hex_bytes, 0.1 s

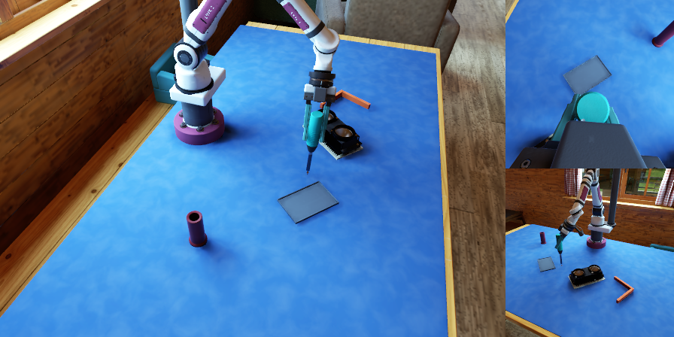R 169 655 780, -9 87 -49, -99 -1 16, 33. Camera 814, 0 71 71, 100 0 0

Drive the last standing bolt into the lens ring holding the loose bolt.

7E480881D800800800FF1
